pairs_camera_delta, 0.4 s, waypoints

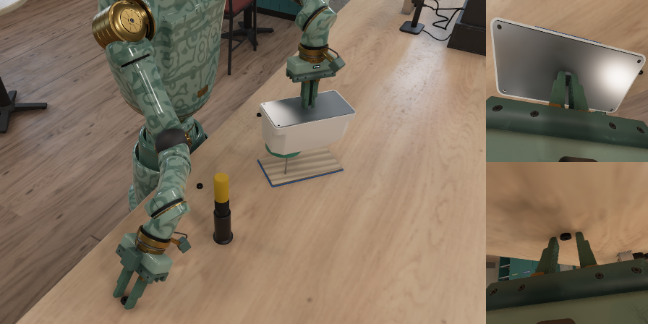R -242 277 846, -44 89 14, 74 45 -50, 29. L 164 -150 1041, 1 80 60, -95 20 -25, 7. Base. Camera 786, 1 -75 -66

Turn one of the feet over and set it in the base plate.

R: position x=-1 y=+1 z=+0 grip=-29 | L: position x=+0 y=+1 z=+0 rotation rx=+0.8 ry=+0.1 rz=-0.1 grip=-7 | base forward=+0 left=+0 turn_left=+0.0
